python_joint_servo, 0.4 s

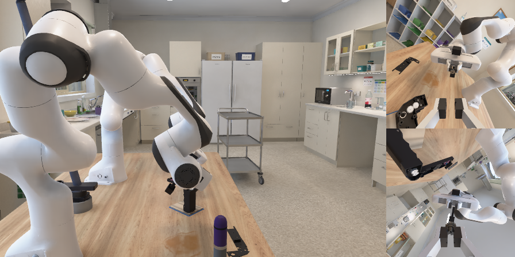R joints -78 31 86 151 76 50 66, 441 -131 225, 0 98 -19, -82 10 57, 8. L joints -13 12 36 142 103 70 68, 458 15 239, -2 -100 -8, -74 -4 67, 12. Camera 425 -1117 524, 5 99 -16, 100 -5 0
right.servo_j([-1.365, 0.546, 1.503, 2.641, 1.319, 0.865, 1.147])
right.gripper.move(0.008)
left.servo_j([-0.235, 0.203, 0.624, 2.476, 1.805, 1.225, 1.190])
left.gripper.move(0.012)

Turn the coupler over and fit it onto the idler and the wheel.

right.servo_j([-1.220, 0.641, 1.401, 2.575, 1.403, 0.929, 1.459])
right.gripper.move(0.006)
left.servo_j([-0.249, 0.262, 0.681, 2.465, 1.883, 1.251, 1.223])
